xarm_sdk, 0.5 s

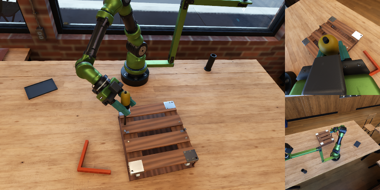R 396 -70 208, 41 72 -56, 86 -50 -1, 40. Camera 837 -120 778, -66 14 -74, 12 99 8
arm.set_servo_cartesian([396.5, -69.9, 208.1, -179.1, -55.8, 59.1])
arm.set_gripper_position(363)

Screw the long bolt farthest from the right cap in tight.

arm.set_servo_cartesian([396.5, -70.0, 204.0, -179.4, -55.8, 59.4])
arm.set_gripper_position(215)
